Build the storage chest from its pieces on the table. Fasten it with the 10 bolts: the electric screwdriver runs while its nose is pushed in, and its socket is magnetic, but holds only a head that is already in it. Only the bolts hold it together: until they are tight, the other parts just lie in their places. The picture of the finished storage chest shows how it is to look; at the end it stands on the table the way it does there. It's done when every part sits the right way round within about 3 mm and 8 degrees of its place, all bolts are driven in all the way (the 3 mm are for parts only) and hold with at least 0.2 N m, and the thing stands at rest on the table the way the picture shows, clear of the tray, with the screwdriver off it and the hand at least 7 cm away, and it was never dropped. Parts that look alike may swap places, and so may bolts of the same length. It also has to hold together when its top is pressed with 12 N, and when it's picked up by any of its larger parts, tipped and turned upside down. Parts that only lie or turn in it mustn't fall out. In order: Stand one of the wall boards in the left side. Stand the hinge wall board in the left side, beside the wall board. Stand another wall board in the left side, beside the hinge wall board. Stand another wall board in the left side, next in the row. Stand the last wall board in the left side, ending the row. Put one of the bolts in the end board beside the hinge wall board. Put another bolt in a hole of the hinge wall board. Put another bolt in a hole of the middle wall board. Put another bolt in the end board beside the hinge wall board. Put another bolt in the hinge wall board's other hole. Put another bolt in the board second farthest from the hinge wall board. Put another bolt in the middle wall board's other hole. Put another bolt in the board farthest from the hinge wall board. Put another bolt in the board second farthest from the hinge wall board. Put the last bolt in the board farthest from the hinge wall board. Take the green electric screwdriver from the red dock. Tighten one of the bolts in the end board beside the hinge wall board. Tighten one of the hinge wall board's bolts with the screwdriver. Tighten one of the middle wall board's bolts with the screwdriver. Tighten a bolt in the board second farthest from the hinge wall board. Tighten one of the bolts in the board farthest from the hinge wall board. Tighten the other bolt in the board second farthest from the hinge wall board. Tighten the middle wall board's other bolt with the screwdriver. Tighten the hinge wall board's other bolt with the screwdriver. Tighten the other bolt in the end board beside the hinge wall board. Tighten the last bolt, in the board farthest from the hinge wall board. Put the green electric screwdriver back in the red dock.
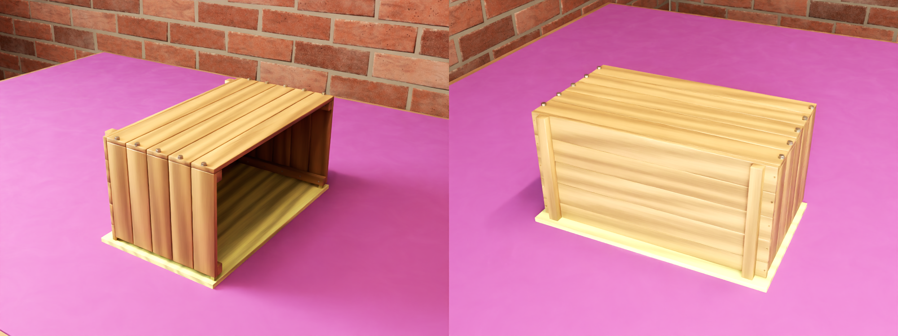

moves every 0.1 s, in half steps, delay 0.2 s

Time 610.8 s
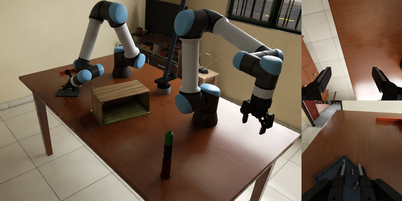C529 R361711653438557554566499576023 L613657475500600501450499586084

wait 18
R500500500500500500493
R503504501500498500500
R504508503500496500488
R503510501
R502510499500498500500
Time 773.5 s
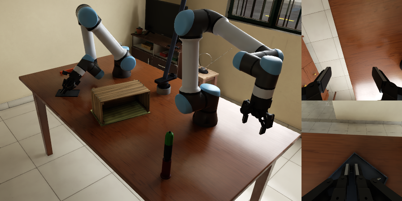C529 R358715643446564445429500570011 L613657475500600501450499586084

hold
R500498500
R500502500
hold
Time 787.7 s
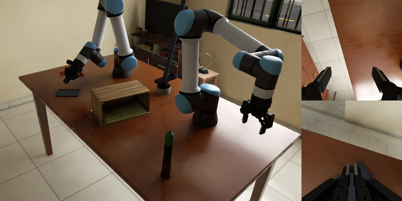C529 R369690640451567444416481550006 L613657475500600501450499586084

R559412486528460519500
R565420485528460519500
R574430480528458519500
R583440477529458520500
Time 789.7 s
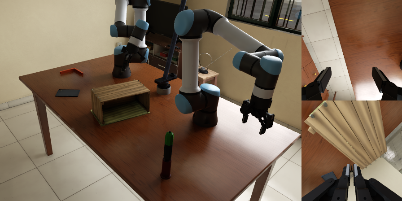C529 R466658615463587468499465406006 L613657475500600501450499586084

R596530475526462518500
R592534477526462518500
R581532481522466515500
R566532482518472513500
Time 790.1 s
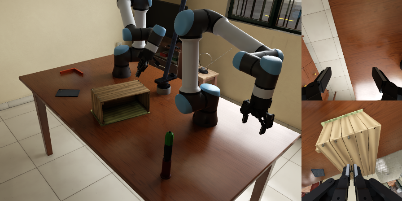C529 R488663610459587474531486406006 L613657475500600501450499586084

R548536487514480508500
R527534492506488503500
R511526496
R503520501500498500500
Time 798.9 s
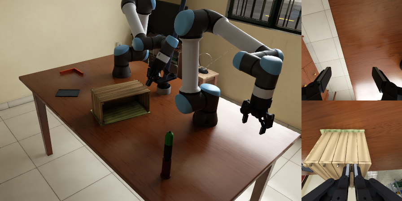C529 R502675606455586476550502413006 L613657475500600501450499586084

R499504498
R500504500
R501504502
R501506502
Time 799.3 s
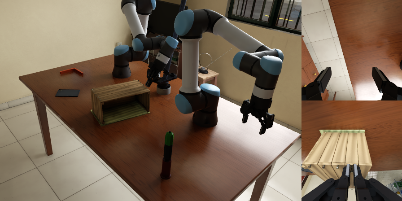C529 R502676606455586476550502413006 L613657475500600501450499586084

R500506500
R502506499
R502506499
R500506500
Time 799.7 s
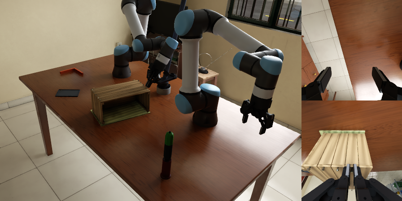C529 R502677606455586476550502413006 L613657475500600501450499586084

R500504500
R500500500
hold
hold
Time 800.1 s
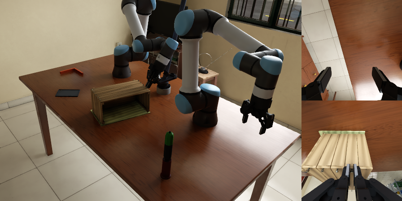C529 R502678606455586476550502413007 L613657475500600501450499586084

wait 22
R500498500500500500507
hold
R500500500
hold
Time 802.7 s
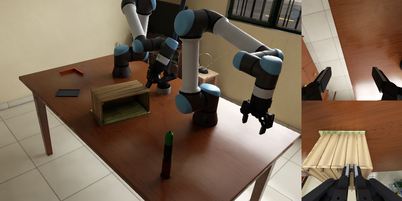C529 R502677606455586476550502413013 L613657475500600501450499586084

hold
hold
hold
hold
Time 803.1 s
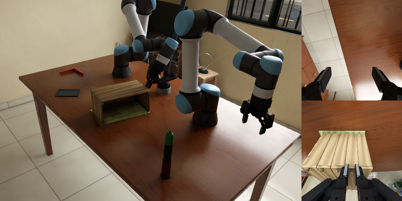C529 R502677606455586476550502413014 L613657475500600501450499586084

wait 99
R500496500
R500488500
R496476502
R488464507504496500500
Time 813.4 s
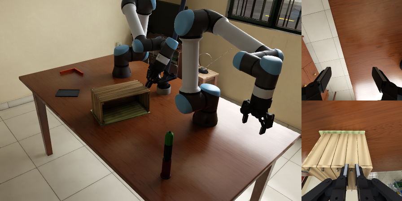C529 R502676606455586476550502413014 L613657475500600501450499586084

R469458510509488500505
R438460520516480500500
R417466527522474502500
R406468529523470501500
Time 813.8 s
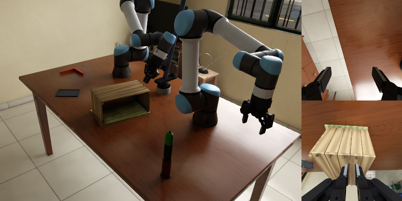C529 R494668609457588478557508419018 L613657475500600501450499586084

R403472530523468501500
R401474531524466503500
R403480530524466503500
R403484530524468503500
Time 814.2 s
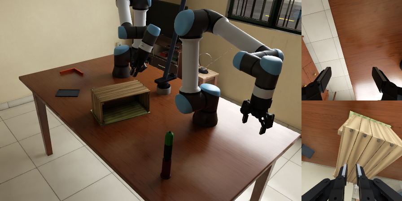C529 R473662615462591484575521438019 L613657475500600501450499586084

R399488532524468503500
R399492532524468503500
R400494534525470504505
R397496533525468504500
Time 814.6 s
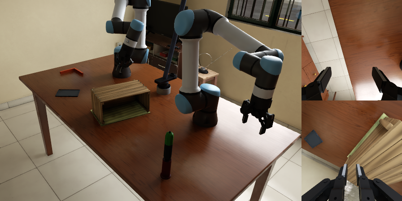C529 R452659622464593490588530463019 L613657475500600501450499586084

R397498533524468503496
R399500532524468503500
R397502533525468504500
R401504531525468504500
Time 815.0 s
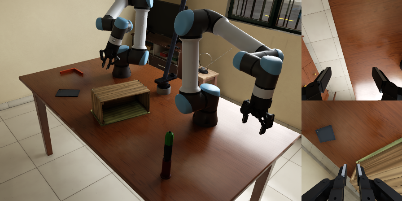C529 R432658629465594497593535488021 L613657475500600501450499586084

R401504531524468503500
R399506532524468503500
R399510532525468504500
R401518531525468504505
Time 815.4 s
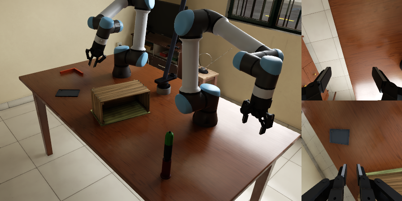C529 R407659637463593506591535521021 L613657475500600501450499586084

R403528530525466504503
R403538528525466504500
R406548524525466504500
R412560523525464504500
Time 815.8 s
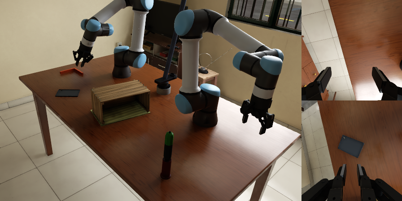C529 R389664643460591513583530546024 L613657475500600501450499586084

R421570523525464504500
R428580523525466504500
R435586519523468504500
R440588519523466504500
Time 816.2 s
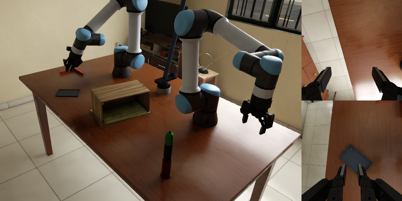C529 R370677648455587518567519571024 L613657475500600501450499586084

R442584518523468504500
R445582516523470504500
R455574513518474504500
R469566510512482505500
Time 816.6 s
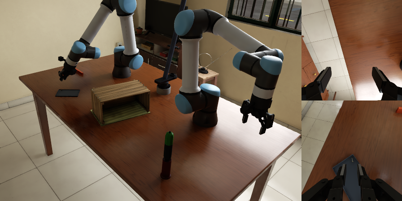C529 R356698653449583522546504589024 L613657475500600501450499586084

R482552505506490503500
R492540502
R498524501
R500512500
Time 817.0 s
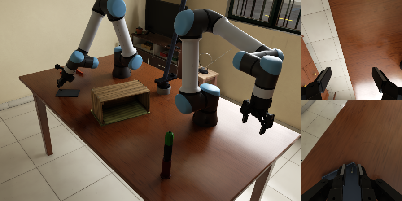C529 R351708654446581522537499593024 L613657475500600501450499586084

hold
hold
hold
hold
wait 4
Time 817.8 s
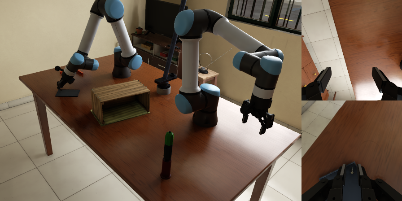C529 R351711654446581522537499593024 L613657475500600501450499586084

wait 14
R500500500500500500492
R498502501
R497506504500500500492
R496508505
R493506504
R495506503
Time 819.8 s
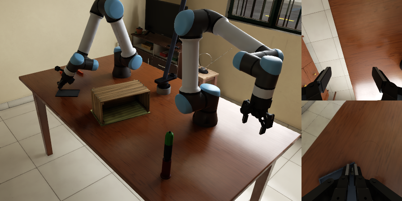C529 R351712655446581522537499593007 L613657475500600501450499586084

R496508502
R497508499
R499506498501498502503
R500506500501498502503
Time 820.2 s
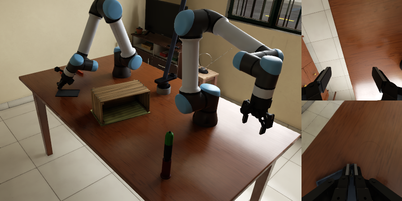C529 R350713655446581522537499593007 L613657475500600501450499586084

R500500500500500500496
hold
hold
hold
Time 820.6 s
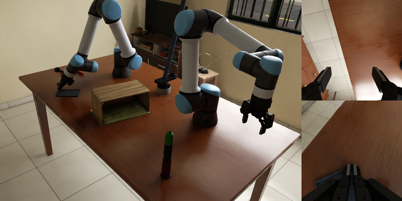C529 R350713655445581522537499593004 L613657475500600501450499586084

hold
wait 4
R503500501
R506500499
R507502496
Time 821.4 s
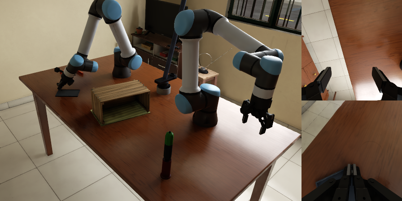C529 R350714655445581522537499593003 L613657475500600501450499586084

R509502495
R511502496
R511500496
R510502497
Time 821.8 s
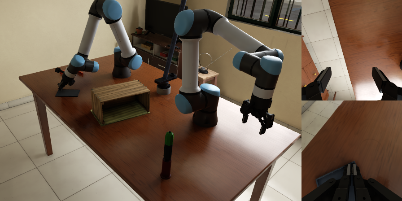C529 R351714654445581522537499593003 L613657475500600501450499586084

R511504496
R511502494
R509500495
R510500497
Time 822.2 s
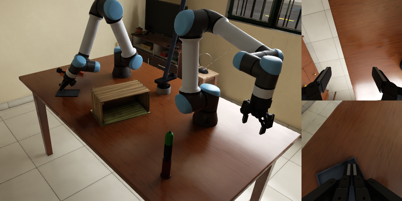C529 R354714653445581522537499593002 L613657475500600501450499586084

R510504497
R508502498
hold
R502500499
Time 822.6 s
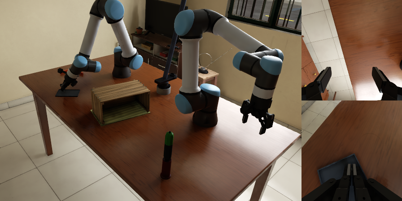C529 R356714653445581522537499593001 L613657475500600501450499586084

hold
hold
hold
hold
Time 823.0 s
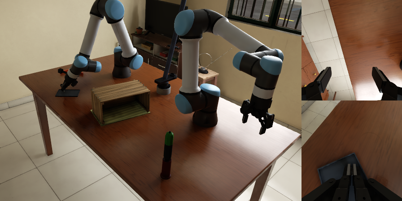C529 R356714653445581522537499593003 L613657475500600501450499586084

hold
R500496500500500500504
R498490501
R500486500500500500521
R504484498
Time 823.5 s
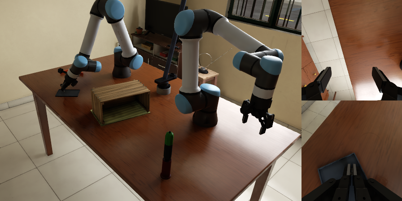C529 R356713653445581522537499593004 L613657475500600501450499586084

R504486498
hold
hold
hold
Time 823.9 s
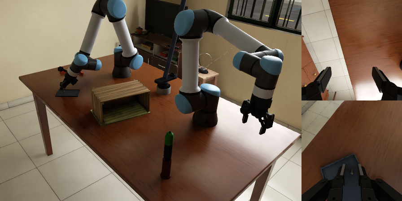C529 R356711652445581522537499593024 L613657475500600501450499586084

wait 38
R502500499500500504500
R502500499503498510500
R504500500506496515500
R504502500509496520500
R505500497508496523500
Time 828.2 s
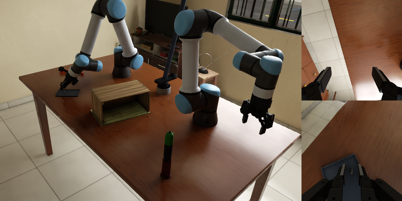C529 R357711652440577523535500594024 L613657475500600501450499586084

R504500498507498521500
R502500499506498515500
R503502501505498509500
R502502499503500505500
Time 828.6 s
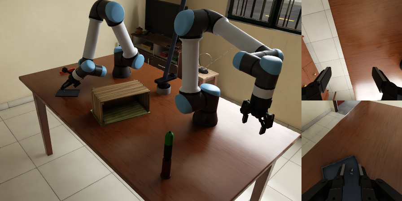C529 R358710652429566525533500594024 L613657475500600501450499586084

R500502500
hold
hold
hold
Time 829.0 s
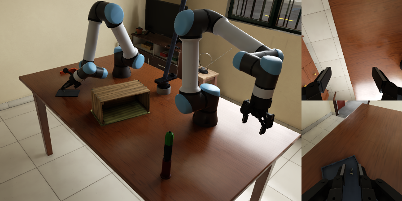C529 R358711652428564526533499594024 L613657475500600501450499586084

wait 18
R500500500500500500492
R500504500
R501508497500500500490
R501510497500502500500
R500508500
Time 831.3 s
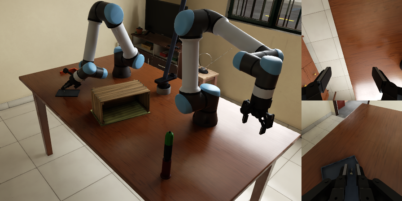C529 R358712652428564526533499594012 L613657475500600501450499586084

R500508500
R500510500
R500508500
R500506500
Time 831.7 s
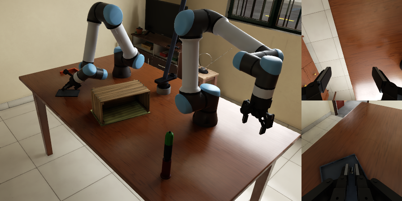C529 R358714652428564527534499594011 L613657475500600501450499586084

R500506500
R500506500
R500500500
hold
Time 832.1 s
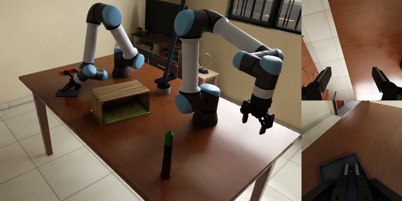C529 R358715652428564526534499594011 L613657475500600501450499586084

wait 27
R504500498
R506502499
hold
R502502499
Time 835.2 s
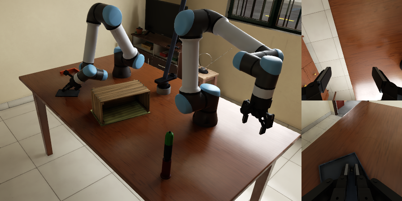C529 R359715652428564526534499594011 L613657475500600501450499586084

hold
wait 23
R500502500499500498497
hold
R500502500500500500500
